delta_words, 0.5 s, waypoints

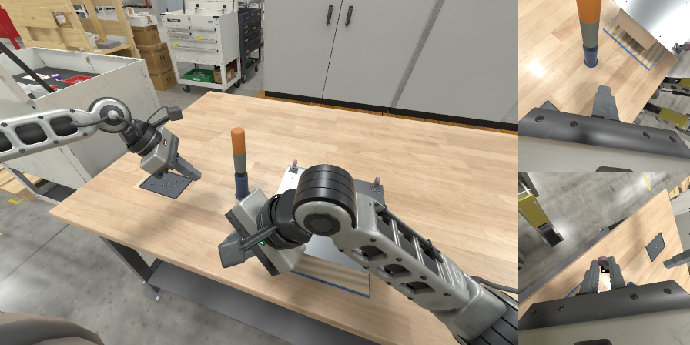R -43 347 182, -55 82 17, -62 -53 57, 18. L -157 355 378, 56 82 11, 19 0 -98, 0. Base. Head 19 43. Camera 510, 0 68 74, 100 0 0

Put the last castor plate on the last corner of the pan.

R right 136 down 1 near 3 tipnear 18 cw 20 tipleft 19 close 9 L right 0 tipaway 0 B500500500
